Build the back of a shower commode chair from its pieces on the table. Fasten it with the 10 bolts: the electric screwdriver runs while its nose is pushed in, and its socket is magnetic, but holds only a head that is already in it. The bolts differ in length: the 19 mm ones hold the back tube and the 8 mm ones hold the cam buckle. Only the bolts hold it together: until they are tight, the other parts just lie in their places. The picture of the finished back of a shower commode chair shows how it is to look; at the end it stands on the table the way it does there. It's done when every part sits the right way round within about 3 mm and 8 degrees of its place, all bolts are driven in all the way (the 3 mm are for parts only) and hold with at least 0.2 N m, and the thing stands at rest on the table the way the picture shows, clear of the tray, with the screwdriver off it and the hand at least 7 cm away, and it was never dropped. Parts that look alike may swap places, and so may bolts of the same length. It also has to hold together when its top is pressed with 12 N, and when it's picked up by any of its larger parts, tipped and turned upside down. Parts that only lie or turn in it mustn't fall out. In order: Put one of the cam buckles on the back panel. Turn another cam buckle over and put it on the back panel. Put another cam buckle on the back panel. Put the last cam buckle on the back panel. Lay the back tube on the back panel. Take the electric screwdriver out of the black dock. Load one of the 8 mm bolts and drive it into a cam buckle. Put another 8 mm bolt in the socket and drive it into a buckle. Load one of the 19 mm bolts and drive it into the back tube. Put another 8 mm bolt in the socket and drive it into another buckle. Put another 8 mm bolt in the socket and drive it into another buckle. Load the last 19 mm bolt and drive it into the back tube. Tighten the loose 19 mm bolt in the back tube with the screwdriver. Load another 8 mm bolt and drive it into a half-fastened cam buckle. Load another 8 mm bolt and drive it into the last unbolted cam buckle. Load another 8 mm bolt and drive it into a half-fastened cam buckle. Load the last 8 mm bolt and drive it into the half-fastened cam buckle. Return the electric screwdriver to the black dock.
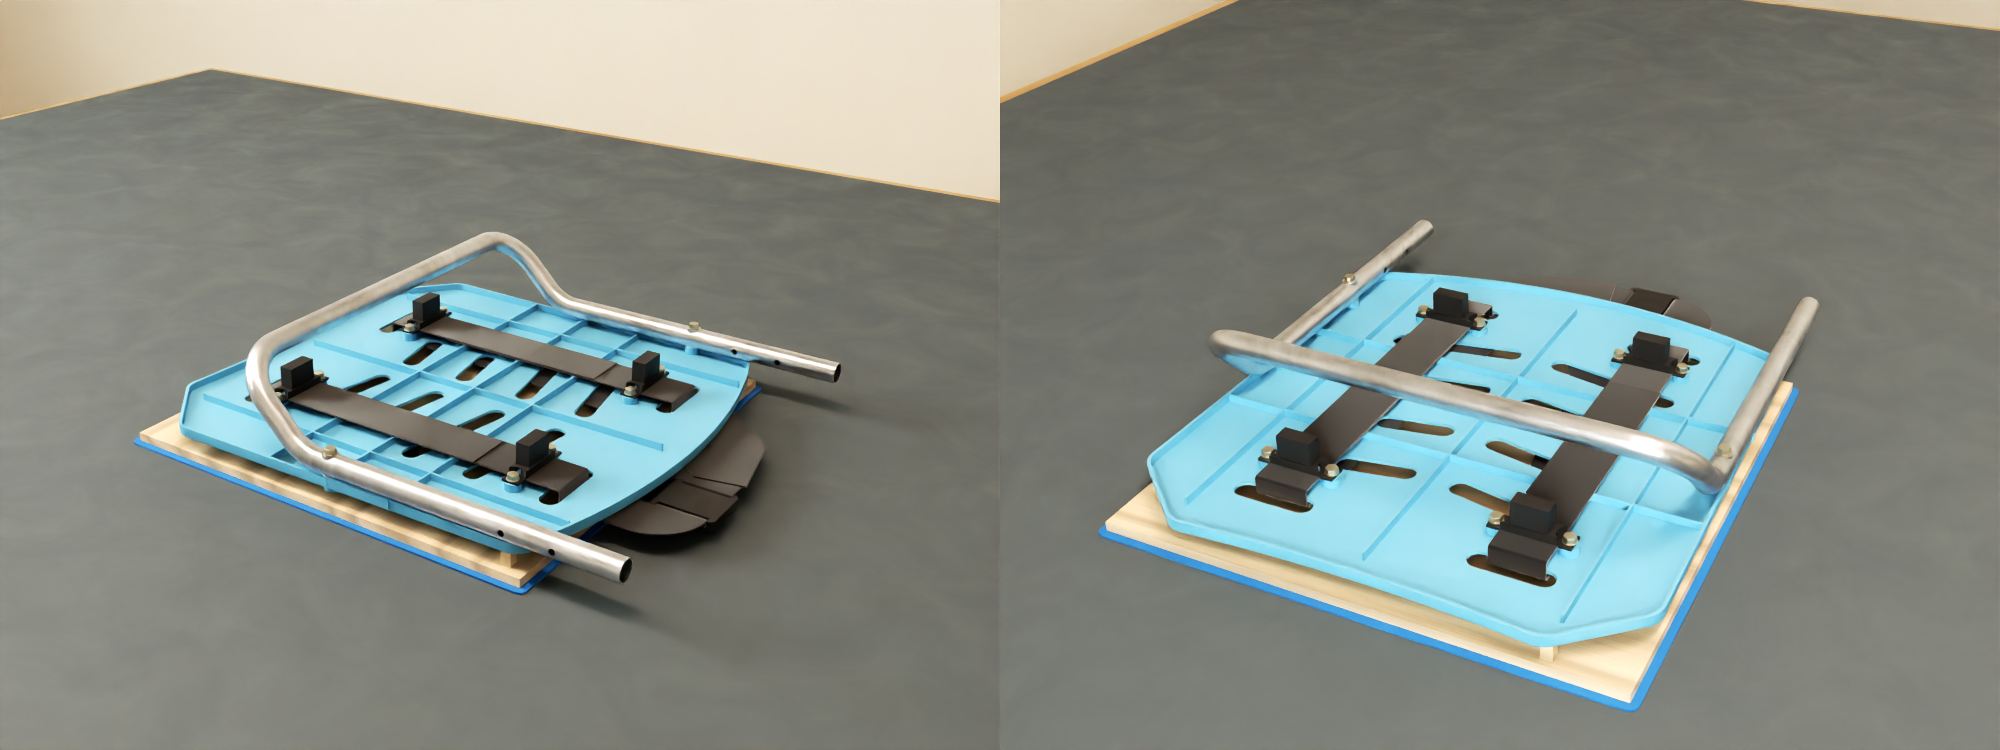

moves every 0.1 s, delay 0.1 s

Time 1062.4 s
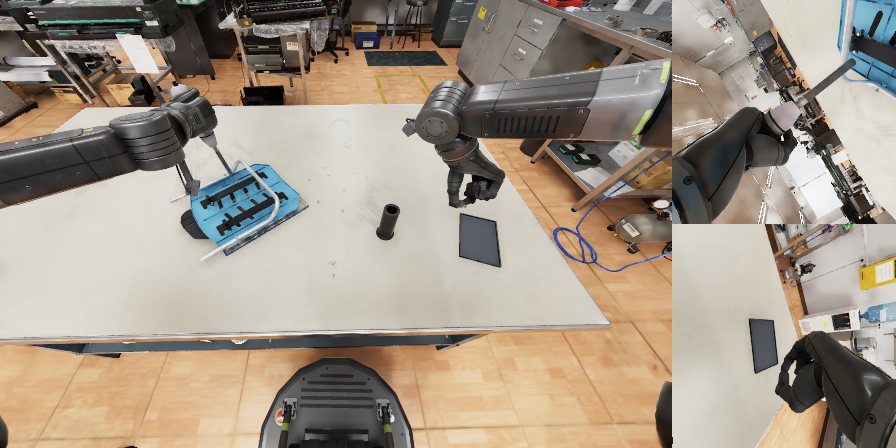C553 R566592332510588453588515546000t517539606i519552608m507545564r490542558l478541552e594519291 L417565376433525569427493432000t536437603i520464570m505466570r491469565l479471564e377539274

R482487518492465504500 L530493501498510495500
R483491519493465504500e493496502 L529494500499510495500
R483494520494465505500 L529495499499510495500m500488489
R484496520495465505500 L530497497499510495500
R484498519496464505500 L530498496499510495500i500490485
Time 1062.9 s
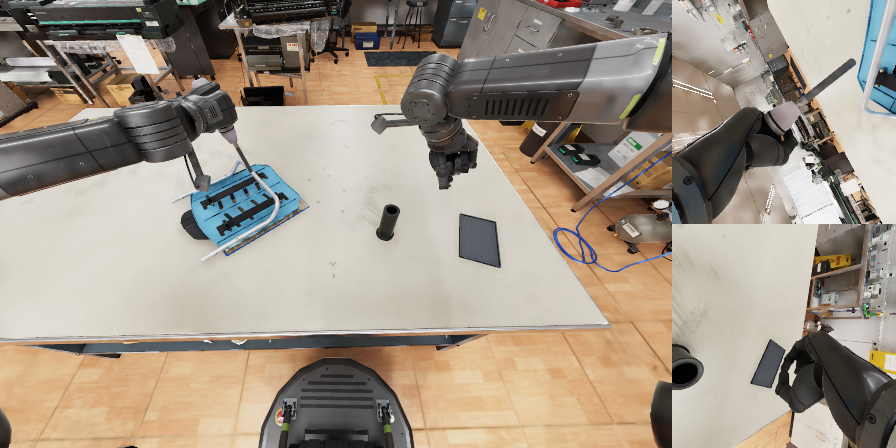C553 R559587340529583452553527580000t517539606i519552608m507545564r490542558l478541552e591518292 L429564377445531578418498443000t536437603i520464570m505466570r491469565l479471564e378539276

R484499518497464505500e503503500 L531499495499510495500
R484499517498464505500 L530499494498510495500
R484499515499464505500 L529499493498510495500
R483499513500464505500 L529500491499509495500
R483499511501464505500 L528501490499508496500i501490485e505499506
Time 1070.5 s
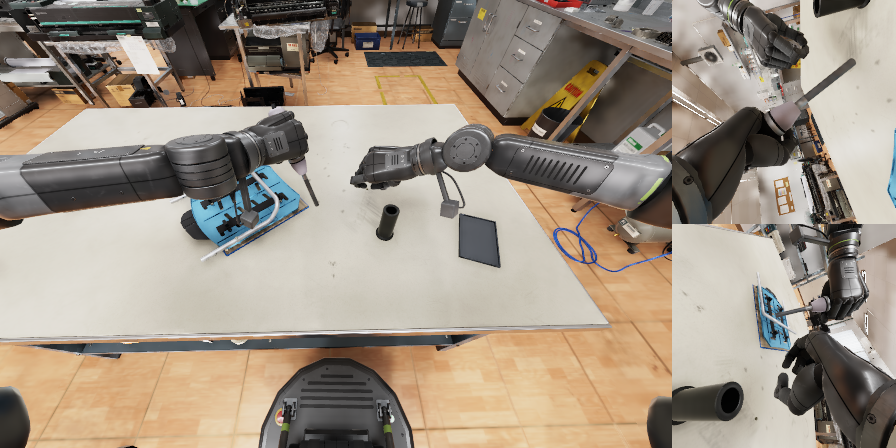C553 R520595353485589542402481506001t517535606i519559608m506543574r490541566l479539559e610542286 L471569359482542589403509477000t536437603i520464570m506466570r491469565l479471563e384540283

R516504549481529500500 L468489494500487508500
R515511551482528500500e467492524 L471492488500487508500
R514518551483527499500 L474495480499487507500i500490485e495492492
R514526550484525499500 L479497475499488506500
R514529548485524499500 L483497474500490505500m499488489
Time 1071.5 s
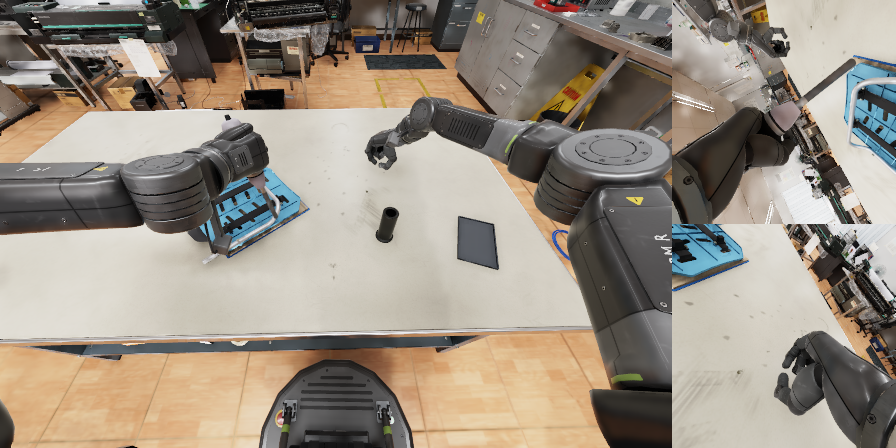C553 R532613391502600499433502574001t517535606i519559608m506543574r490541566l479539559e579549305 L450567345449534579415492448000t535437603i519464570m505466570r491469565l479471563e380537278

hold
hold
hold
Ll499488484
Lm500488489
hold
hold
hold
hold
Li502491485
hold
hold
hold
Lr498488488
hold
Li501491485
Lm500488490
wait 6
Lr499487489
hold
hold
hold
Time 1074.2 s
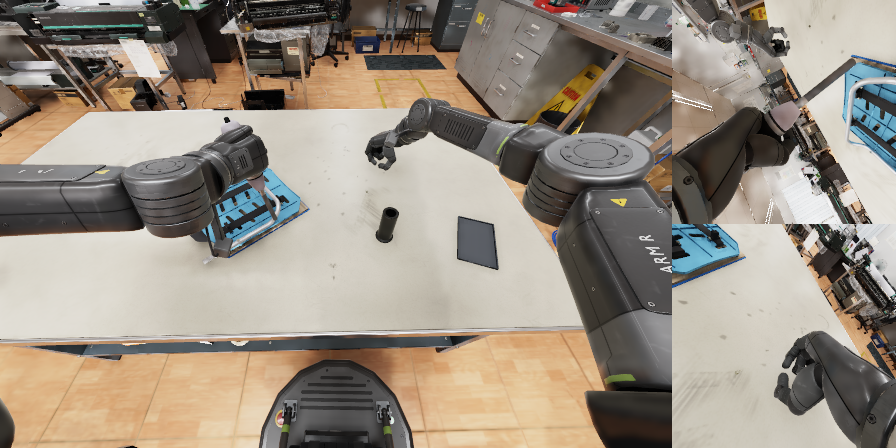C553 R532613392502600499434503575001t517535606i519559608m506543574r490541566l479539559e578550305 L450567344447534578416492447000t535437603i519464570m506466570r491469565l479471564e381537279

Li500490485
hold
hold
hold
hold
Lm499488489
hold
Li501491485
hold
hold
Ll499489483
Lm500488489
hold
hold
hold
hold
Li502491485l500488483
hold
hold
hold
hold
hold
hold
Li501491485
Lr498487488
hold
hold
hold
hold
hold
hold
Lm500488490
Li500490485
hold
hold
hold
hold
hold
hold
hold
Li501490485
Lr498487489
hold
Ll499489483
Lm499488489
hold
hold
hold
Li502491485
hold
hold
Lr499487489
hold
hold
hold
hold
hold
Lm500488490
Li501490485
hold
hold
hold
Lr498487488
hold
Lm500488489
hold
hold
hold
Ll500488483
Li501490485
hold
hold
hold
hold
Lr499487489
hold
hold
hold
Ll499488484
hold
hold
hold
hold
hold
hold
hold
Lm499488490
hold
Lr498487488
hold
hold
hold
hold
hold
Ll499489483
hold
Li500490485m500488489
hold
hold
hold
hold
Li501490485
hold
hold
hold
Ll500488483
hold
hold
hold
Li502491485
hold
hold
Lr498487489
hold
hold
hold
Lr499487489
hold
Li501490485
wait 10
Ll499489484
Li500490485
Lr498487488
hold
hold
hold
hold
Li501490485
hold
hold
hold
Ll499489483
hold
hold
Li502491485m500488490
hold
Ll500488483
hold
hold
hold
hold
hold
hold
Li501490485
hold
hold
hold
hold
hold
Lm499488489r499487489
hold
hold
Lr498487489
R500499498500502500500
R500502494500507500500
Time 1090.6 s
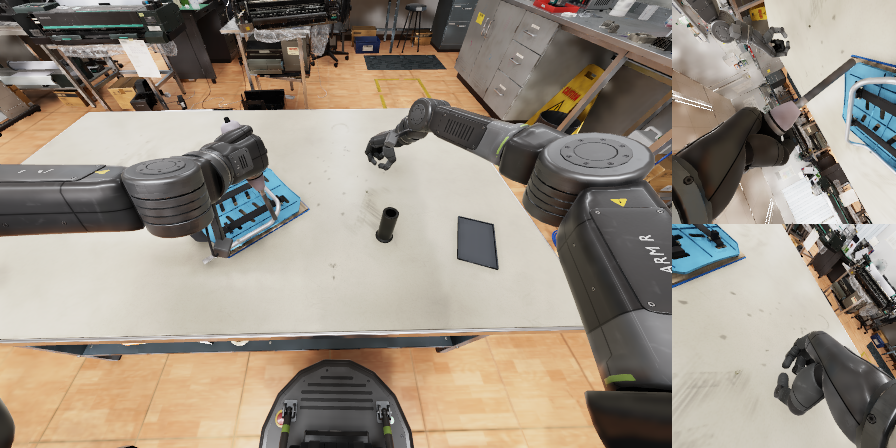C553 R532614392502600498434503575001t517535606i519559608m506543574r490541566l479539559e578550305 L450567344447534578416492447000t536437603i520464570m505466570r491469565l479471564e381537279

R499506490500513500500 Li501490485
R498511484501520500500
R496514480501525500500 Ll499489484
R497516478500527500500
R497516479500527501500
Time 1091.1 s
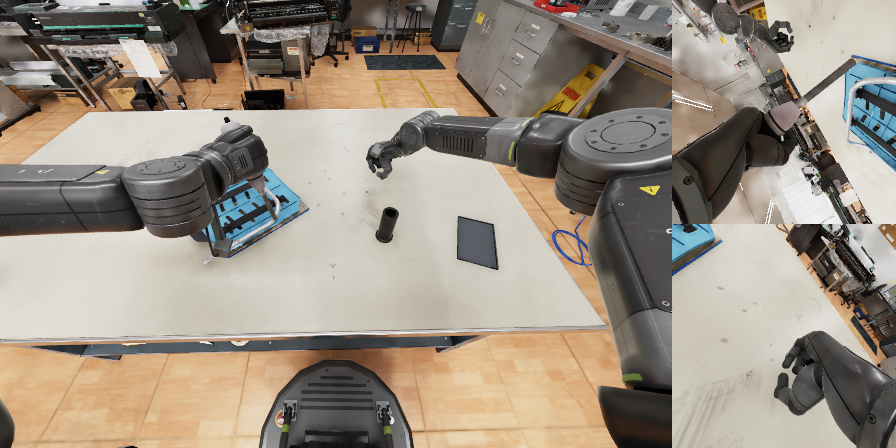C553 R531618387502600499457502590001t517535606i519559608m506543574r490541566l479539559e581542304 L450567344447534578416492447000t536437603i520464570m505466570r491469565l478471564e380537279

R498516484500521501500e485485502
R499515490500513501500
R500512495
L501498499
hold
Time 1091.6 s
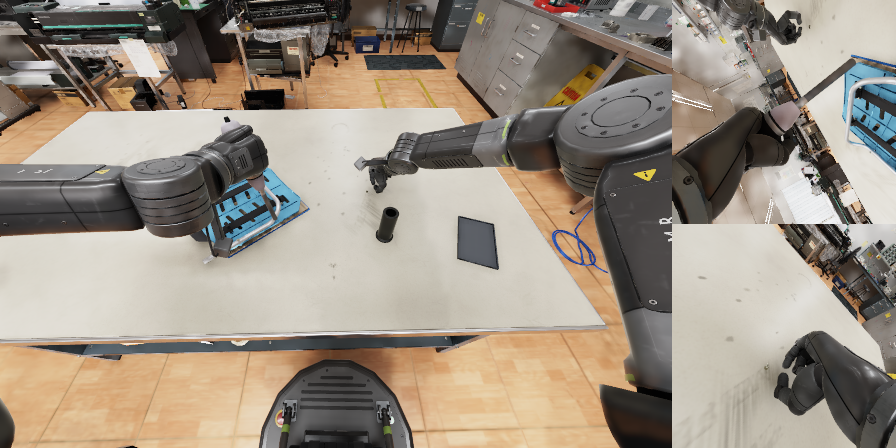C553 R530626381501600498480502598001t517535606i519559608m506543574r490541566l479539559e576535304 L450567344447534578416492447000t536437603i520464570m505466570r491469565l478471564e381537279

R500498499 Lm500488490
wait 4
Ll500488483
Lm500488489
Lr499487488
hold
hold
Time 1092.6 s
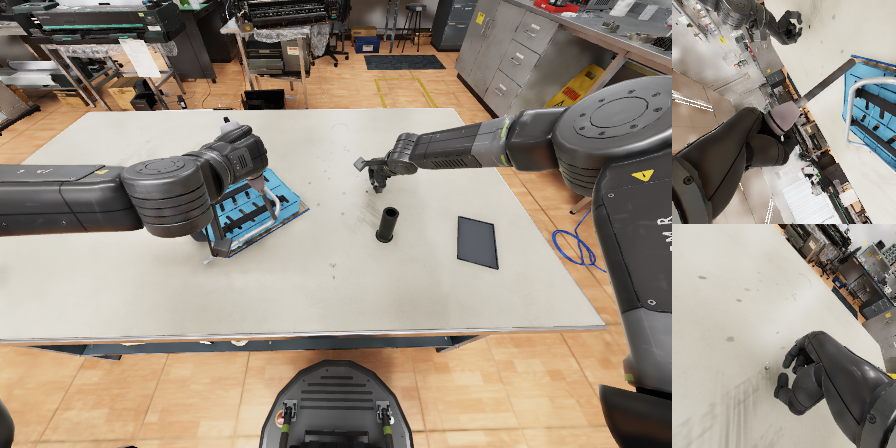C553 R530625381501600498480502598001t517535606i519559608m506543574r490541566l479539559e576535304 L450567344447534578416492447000t536437603i520464570m505466570r491469565l478471564e381537278

hold
hold
hold
hold
hold
hold
Lr498487489
hold
hold
hold
hold
hold
hold
Ll499489484
hold
hold
hold
hold
hold
hold
hold
Lm499488490
hold
hold
hold
hold
hold
hold
Lm500488489
hold
hold
hold
Lr498487488
hold
hold
hold
hold
Ll500488483
hold
Lr499487488
hold
hold
hold
hold
hold
hold
hold
hold
hold
Lr498487489
Li500490485
hold
hold
Ll499489484
hold
Li501490485
hold
hold
hold
hold
hold
hold
hold
Li502491485
hold
hold
hold
hold
hold
hold
hold
hold
hold
Li501490485r499487488
hold
Ll500488483
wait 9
Lr498487489
hold
Lm500488490
hold
Li500490485
Ll499489484
hold
hold
hold
hold
Li501491485
hold
Lm499488489
hold
hold
hold
hold
hold
hold
Li502491485
Ri500499500
R495501498t500501499i500498499e500508501
R487503498t501505497i501495497m500500498r500500498l500500499e498513503
R481505497t502511494i502490494m500500497r500500497l501500497e495517504
R480506498t502517491i503485491m500500497e494518505
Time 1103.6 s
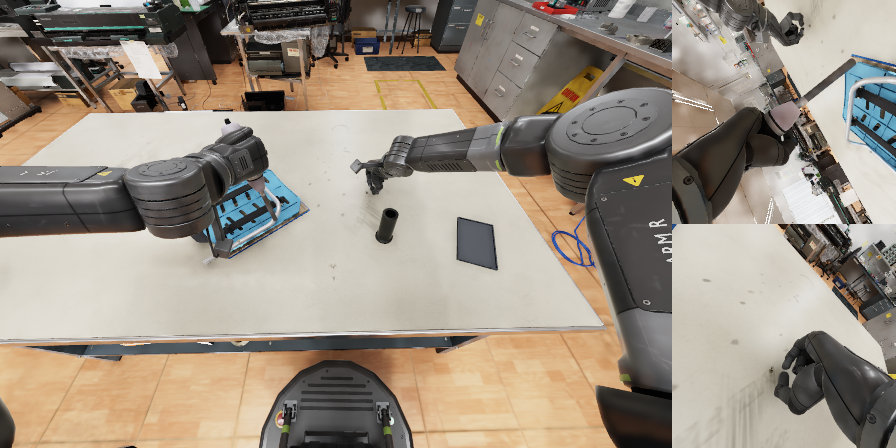C553 R526627381501600498480502598000t518540603i520553605m506543572r490541564l479539558e575539305 L450568345447534578416492447000t536437603i520464570m505466570r491469565l478471564e381537279

R484504498t502517490i503485490m500500497r500500497l501501497e496516503
R492506498i503486491m500500497r500500497l501501498 Lm500488490
R499504499t502517489i503484490m500500497l500500498e501512501 Li501490485r499487488l500488483
R502505499t503518488m500500497r500501497l500500498
R501503499i504483489m500500497l500500498
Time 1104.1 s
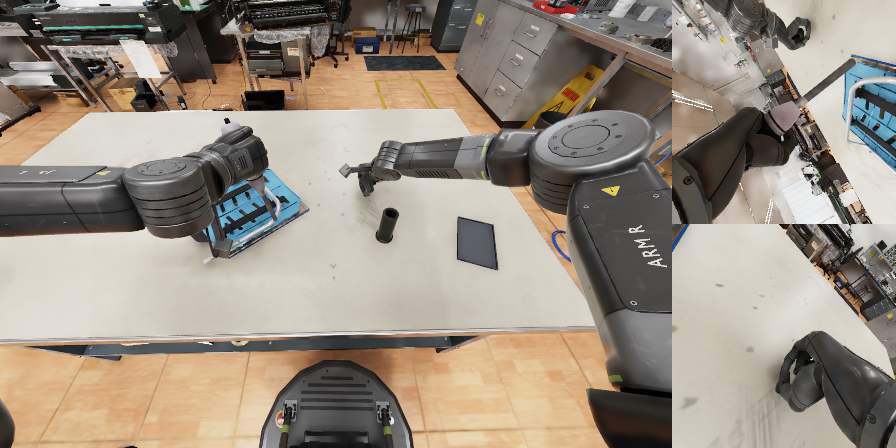C553 R522630381501600498480502598000t518542605i520552606m506543568r490541560l479539554e575545306 L450568345447534578416492447000t536437603i520464570m505466570r491469565l479471564e381537279

R501501499t503519487i504483488m500500497r500501497l500501498e501506501
R503500499m500500497 L501498499
R508499500t503520486i504482487m500501498r500501498l500501499e507507499
R511498501m500501498l500501499 Lm500488489
R513498502e510508498
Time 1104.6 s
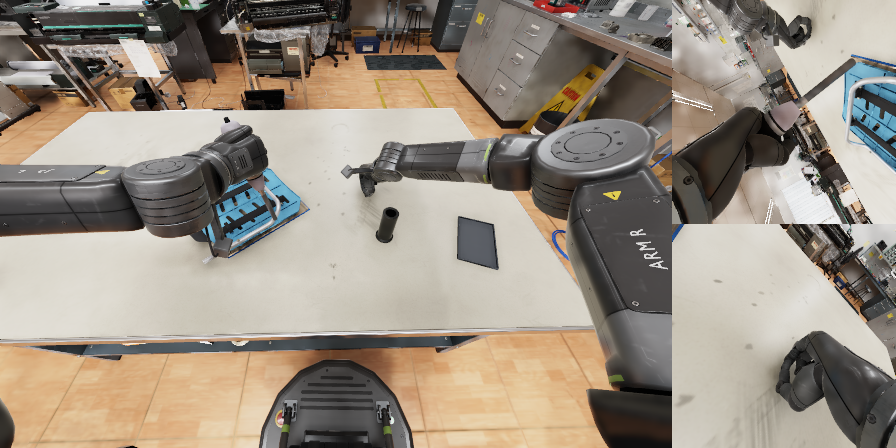C553 R524631381501600498480502598000t518542606i519552607m506544563r490542557l478541552e578547305 L450567345448534578416492447000t536437603i520464570m506466570r491469565l479471564e381537279

R509495501t502517488i503485489m500500501r500500501l500500501
R503491499t501507495i501495496m500500502r500499504
R499490498t500497499i499504500m500500506r500497505l500499505 Lr498487488
Rt500494501i499507501m500499509r500499507l501498507
Rt500494501
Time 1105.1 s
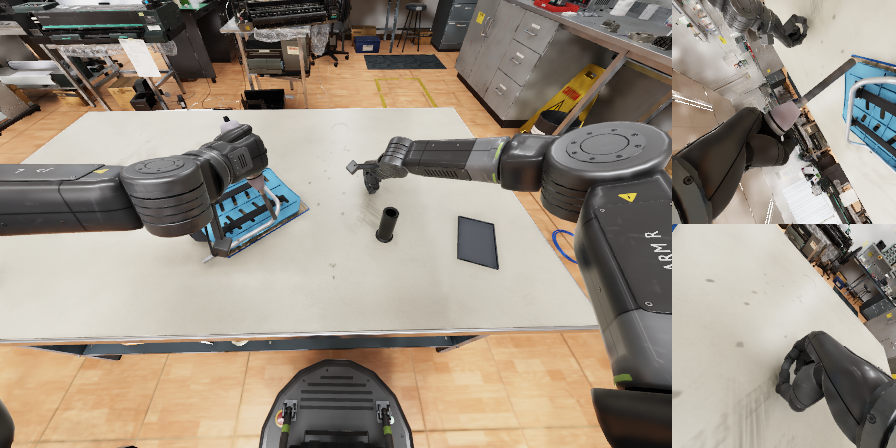C553 R525628381501600498480502598000t518539605i519555607m506544569r490540562l478540556e580546305 L450567344447534578416492447000t536437603i520464570m506466570r491469565l479471564e381537278

Rm500500505 Ll499489484
Rr500500502l500500501
hold
Lr498487489
Li500490485
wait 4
R503494500501504499500 Li501490485
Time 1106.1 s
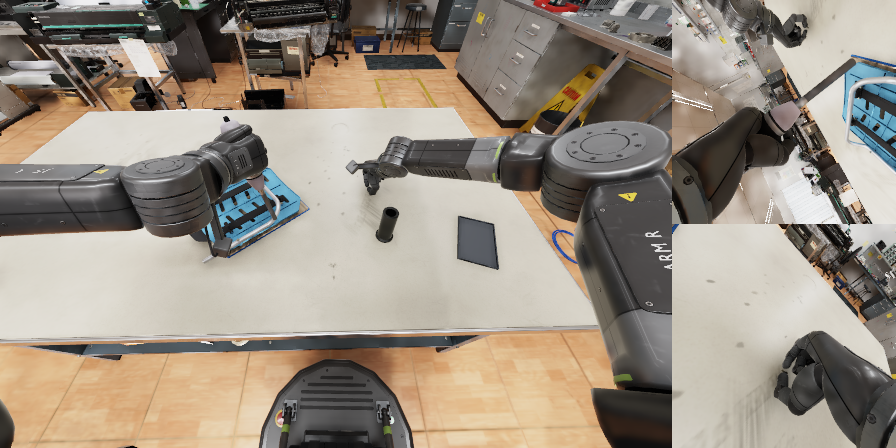C553 R525628381501600498480502598001t518535606i518559608m506543574r490540566l479539559e580546305 L450567344447534578416492447000t535437603i519464570m506466570r491469565l478471564e381537278

R508488500501511498500
R514488500502519497500
R520496501502526496500
R518502501502523496500 Lm499488490
hold
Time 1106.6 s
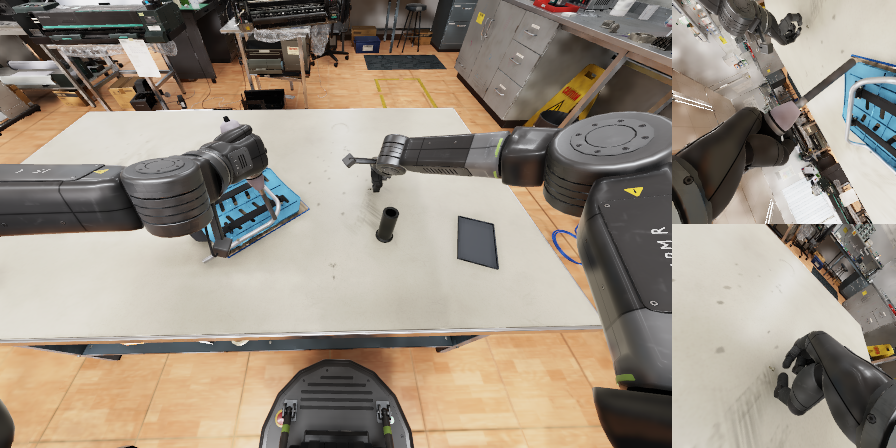C553 R532625382505600499509500600001t518535606i518559608m506543574r490540566l479539559e578544305 L450567344447534578416492447000t535437603i519464570m505466570r491469565l478471564e381537279

R504500499501504499500
hold
Li502491485r499487488
hold
Lm500488489
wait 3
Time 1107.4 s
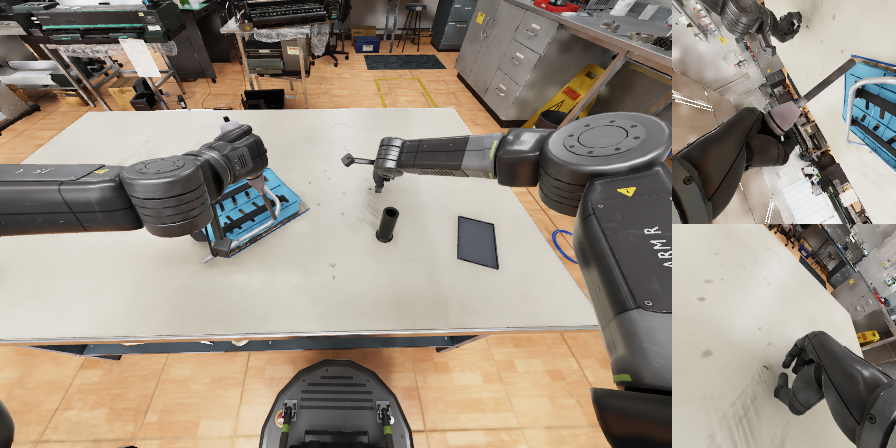C553 R532626382506600500513499599001t518535606i518559608m506543574r490540566l479539559e578544305 L450567344447534578416492447000t536437603i520464570m505466570r491469565l479471564e381537278

Ll500488483
hold
hold
hold
Li501491485
hold
hold
hold
hold
Ll499489483
Lr498487489
hold
hold
hold
hold
Li500490485
hold
hold
hold
hold
hold
Li501490485
hold
hold
hold
hold
hold
hold
hold
Li502491485
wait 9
Li501490485r499487488
hold
Ll500488484
hold
hold
Lm500488490
hold
hold
hold
hold
hold
hold
hold
Lr498487489
hold
hold
Lm499488489
hold
hold
Li500490485
Ll499489484
hold
hold
hold
Li501490485
hold
hold
hold
Lm500488489
Ll499489483
Li502491485
hold
hold
hold
hold
Ll500488483
hold
Lr499487488
hold
hold
Li501490485
hold
hold
Lr498487488
hold
hold
hold
Lm500488490
hold
hold
hold
Lr498487489
hold
hold
Ll499489484
hold
hold
Li501490485
hold
hold
hold
Lm499488489
hold
hold
hold
Lr499487488
hold
hold
hold
hold
hold
R497500500
R491502500500498500500 Lm500488489l500488483
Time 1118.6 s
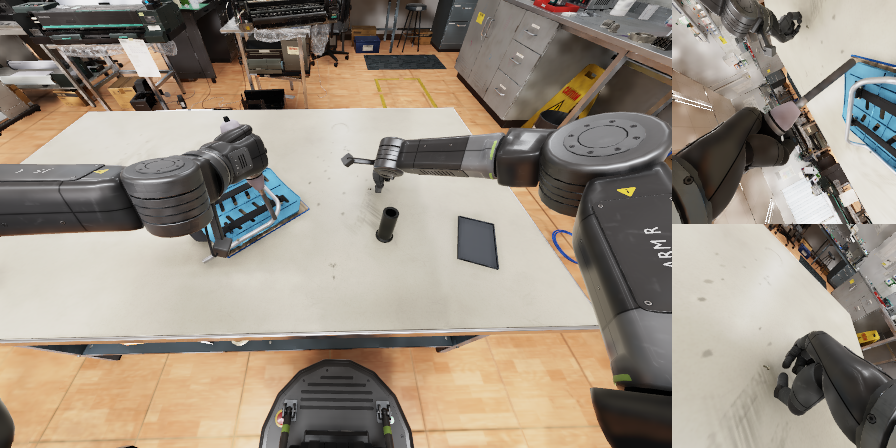C553 R532626383506600500513499599001t518535606i518559608m506543574r490540566l479539559e577544305 L450567344447534578416492447000t536437603i520464570m505466570r491469565l478471564e381537278

R485504501500496500500
R484505502500496500500
R487505502500497500500
R493505500
R499504500 Lr498487489
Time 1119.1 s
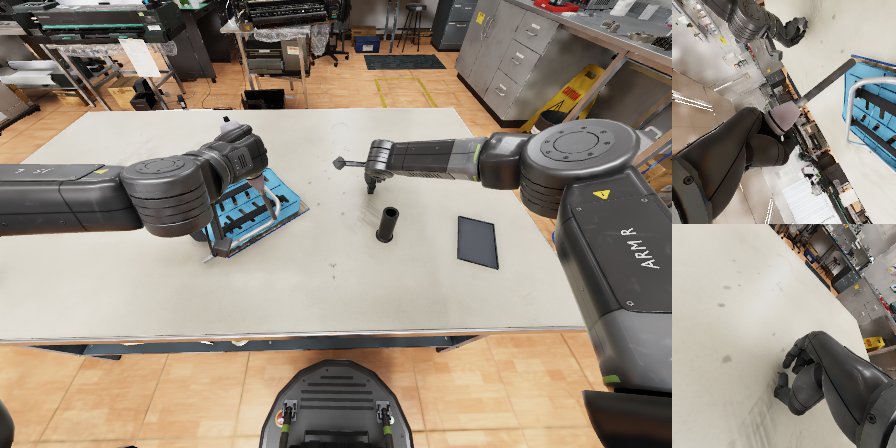C553 R526628384507600500508500600001t518535606i518559608m506543574r490540566l479539559e573547306 L450567344447534578416492447000t536437603i520464570m505466570r491469565l479471564e381537278

R501504499
R501503499e496501501
R500502499
R500500499
hold
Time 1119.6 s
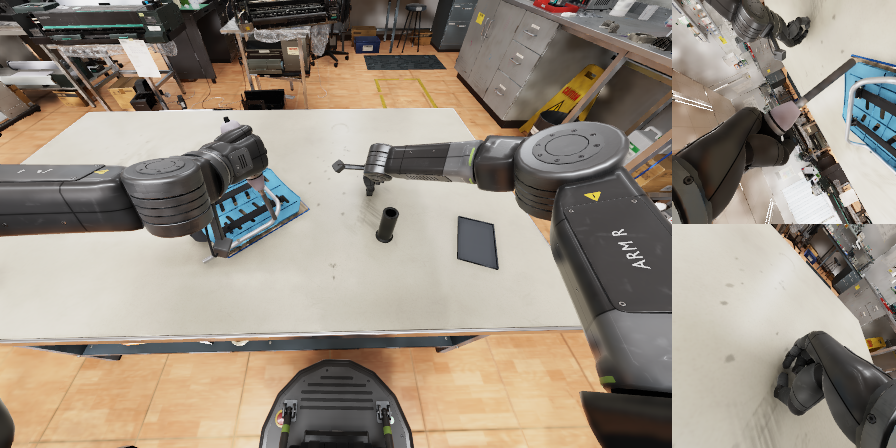C553 R526630384506600500508499600001t518535606i518559608m506543574r490540566l479539559e572548307 L450567345447534578416492447000t536437603i520464570m505466570r491469565l479471564e381537279

Lm500488490
Ri500499500
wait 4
Ll499489484
hold
R501500499
Rt500504500i501495500
hold
Ri500495500
Rt500503500i500497500
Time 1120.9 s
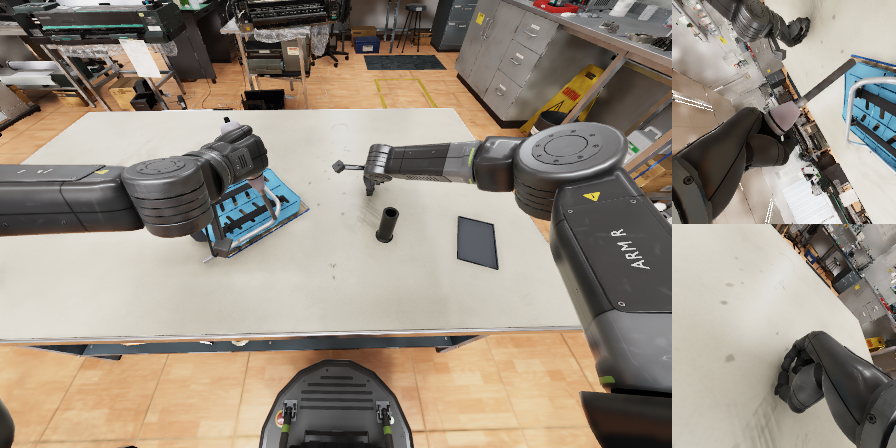C553 R526631384506600500508499600000t518539606i519553607m506544574r490540566l479539559e572548307 L450567345447534578416492447000t536437603i520464570m506466570r491469565l478471564e381537279

R501499499t500503500
R501497499t500500499
R501495499t500502498i500497498m500500498r500500498l500500498 Lm499488489
R501493499m500500497r500500497
R501492499t501503498i501496498m500500497r500500497l501500497
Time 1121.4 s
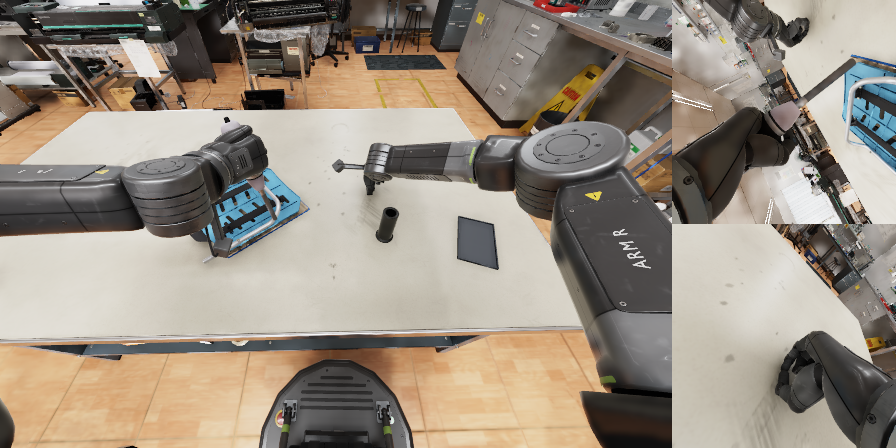C553 R526629384506600500508499600000t518539606i519552608m506544572r490540564l479539558e572547307 L450567345447534578416492447000t536437603i520464570m505466570r491469565l478471564e381537278

Rm500500497r500500497 Lr499487488
Rm500500497r500500497l501501498
Rt500504498m500500497r500500497l500500498
Rm500500497r500500497l500500498
Rm500500497l500500498 Lm500488489
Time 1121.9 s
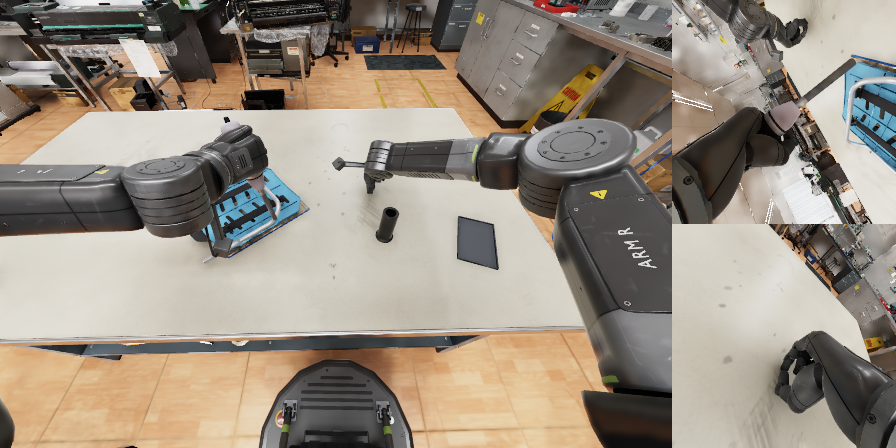C553 R526628384506600500508499600000t518539606i519552608m507544567r490540560l479539554e573547307 L450567345447534578416492447000t536437603i520464570m505466570r491469565l478471564e381537279

Rm500500497r500501498l500501498
Rm500501498
Rl500501499
Rr500501499
hold
hold
hold
Ll500488483
hold
hold
Lr498487489
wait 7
R501497499500499500500 L502498500499501499500m500488490
R501494499501498500500 L504498505499502498500
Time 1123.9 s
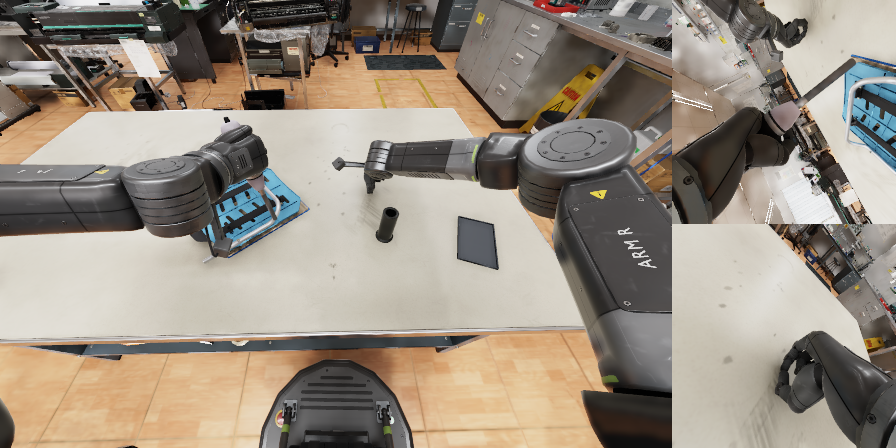C553 R526628384507600500507499600000t518539606i519552608m507545564r490542558l479541552e573546307 L450567345448534578415492447000t536437603i520464570m506466570r491469565l479471564e381537278

R500486496501494499500 L506497509499503498500
R497474490501487498500 L506497512500503498500
R494461483499480497500e518472492 L508497512500504497500l499489484
R492452476498475496500 L510497514500505496500
R491449472497473496500 L513496515499507496500
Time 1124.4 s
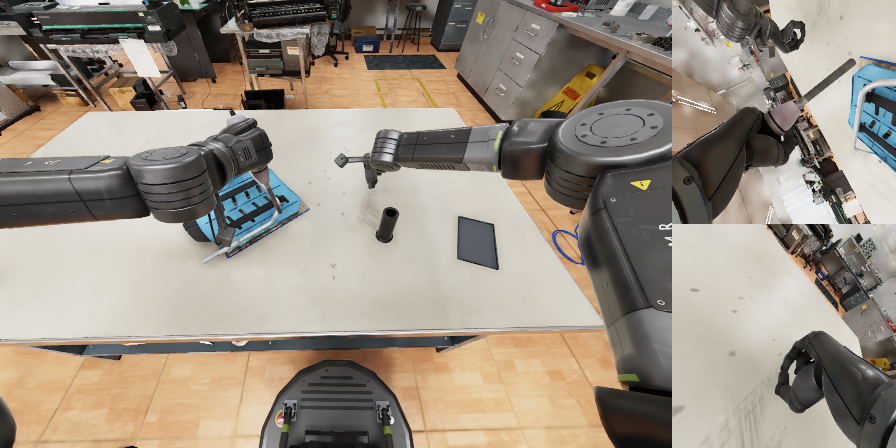C553 R524616378510599502485500599000t518539606i519552608m507545564r490542558l479541552e579537304 L453567350454536581412495452000t536437603i520464570m506466570r491469565l478471564e381538279

R490449471497471496500e521469485 L514496518499508495500
R491455472498470496500 L515498517499508495500
R491465473501468498500 L517500514500509494500
R492478475503467500500 L520502509500510494500
R494489478505467501500 L522502505500510494500m499488489
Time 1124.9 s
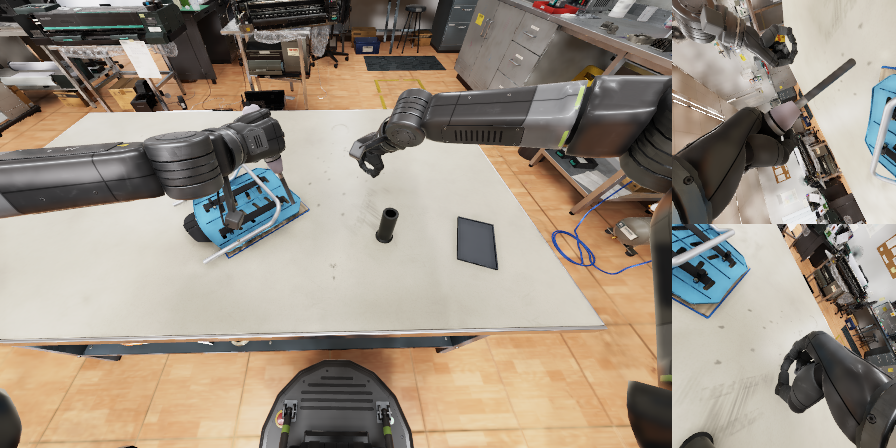C553 R521599368514599507444502583000t518539606i519552608m507545564r490542558l479541552e588528298 L460567358466539585407501463000t536437603i520464570m506466570r491469565l478471564e382539281

R495494479507467502500 L523502503500510494500
R495499479508467503500e524518491 L523503500499510494500
R495499479509467504500 L523505498499509494500
R494500478511467504500 L522506496499509495500e505506506
R495500478512468504500 L522507495500509495500
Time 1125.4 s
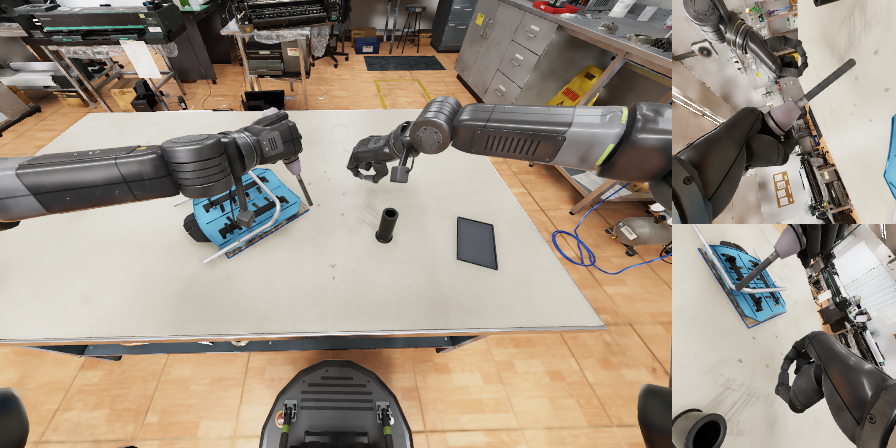C553 R517597358500597525408490537000t518539606i519552608m507545564r490542558l479541552e602537293 L472570359485542589403510479000t536437603i520464570m505466570r491469565l478471564e384543284

R495501476513468504500 L522507493500508495500
R495501476514469504500 L521507490499507495500
R494504474515469504500 L519507486499506496500
R493507472516470504500e511533491 L518507484499506497500r499487488
R491513469518470504500 L517508483500506497500m500488489
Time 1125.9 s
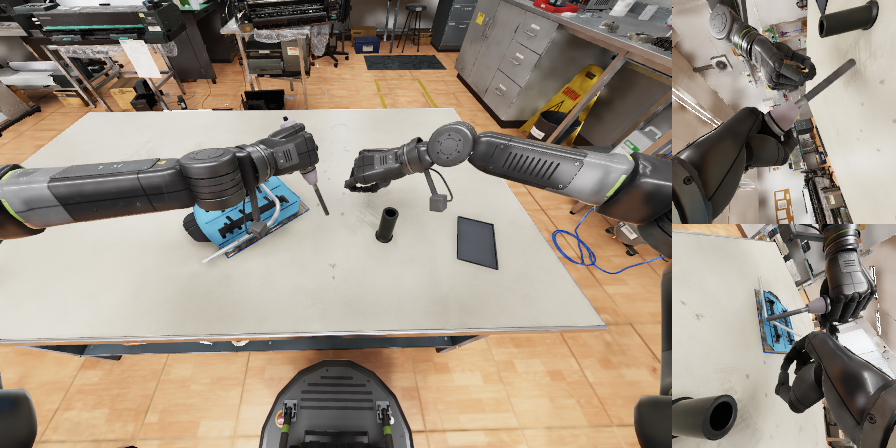C553 R513598347477588542403482484000t518539606i519552608m507545564r490542558l479541552e609552288 L482574355498543590402517490000t536437603i520464570m505466570r491469565l478471564e386548286

R491518466520472503500 L516507485500505497500
R490523463521472503500 L513509487e504508505
R490524462522473503500e507531488 L511509490499502498500
R489526462522473503500 L509509491499502499500
R490525464521475503500 L509507492499502499500
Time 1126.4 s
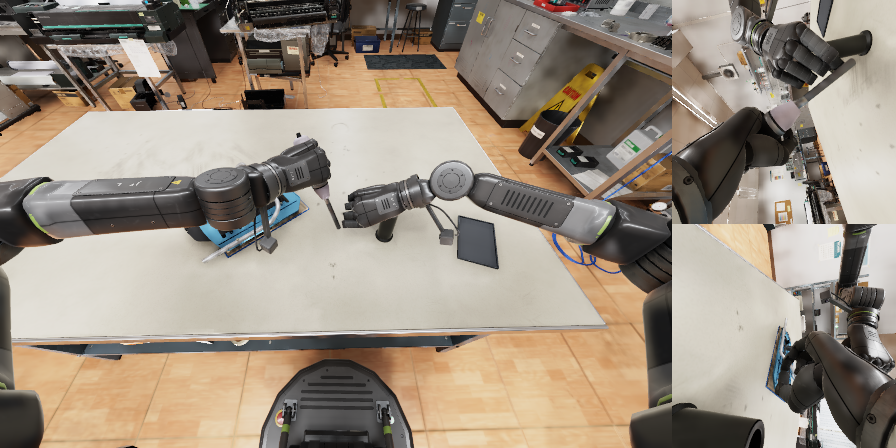C553 R508606333454572552418489443000t518539606i519552608m507545564r490542558l479541552e613564283 L488578350504543590402520495000t536437603i520464570m505466570r491469565l478471564e387551288

R491521470517479503500 L506506493r498487488
R494514479513485502500 L504506495
R496507489507492501500t501503499 L502505497
L502505498
Ll500488483
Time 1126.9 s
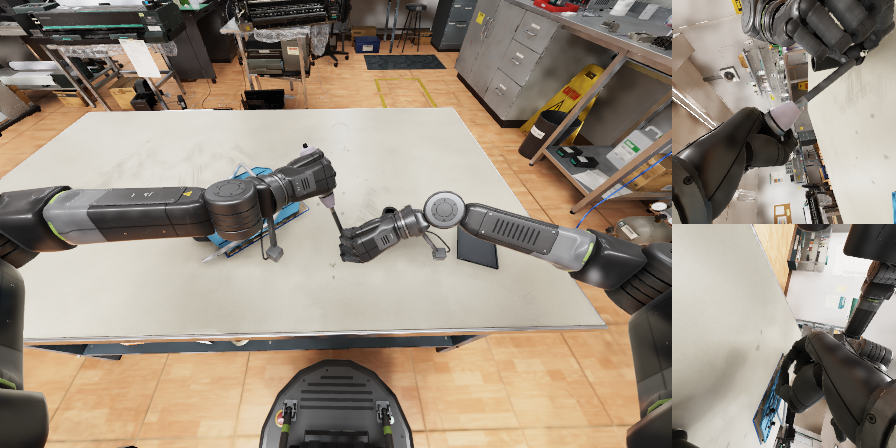C553 R504613323438559553436502423000t518539606i519552608m507545564r490542558l479541552e613574280 L490582348505543590402520496000t536437603i520464570m505466570r491469565l478471564e389555289

hold
hold
hold
Lm500488490
hold
Lr498487489
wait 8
L500499498r499487488
L501501497
L501503496499501500500l499489484
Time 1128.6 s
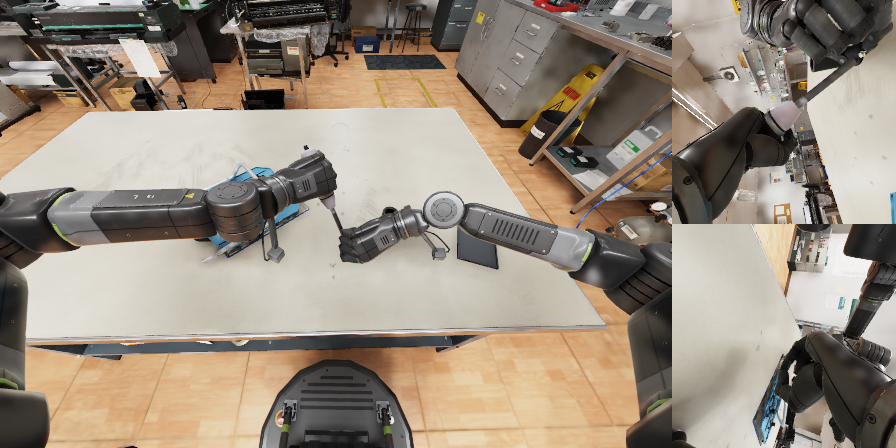C553 R504613323438559552436502423000t518539606i519552608m507545564r490542558l479541552e613574280 L490583348505543590402520496000t536437603i520464570m506466570r491469565l479471564e389556289

R500498499 L502503496
L501502497m499488489
L501502498
L501501498
L501500498
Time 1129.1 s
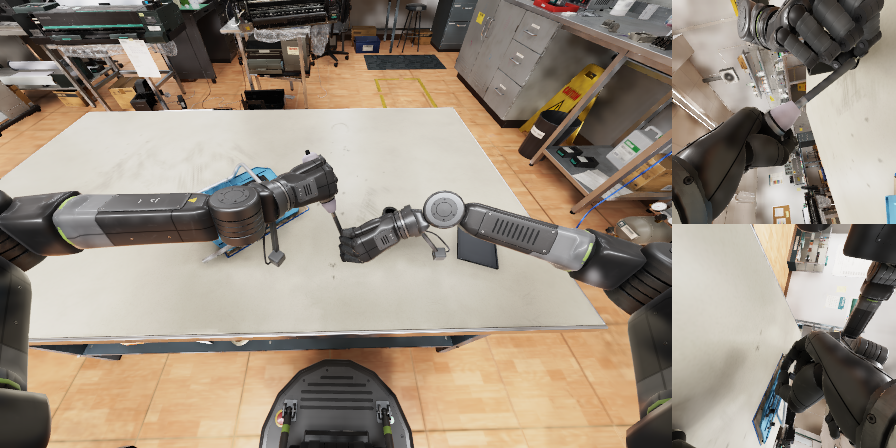C553 R504613323438559552436502423000t518539606i519552608m507545564r490542558l479541552e613574280 L491585347506544590402520497000t536437603i520464570m505466570r491469565l478471564e389557289

L501499498
Lr498487489
hold
hold
hold
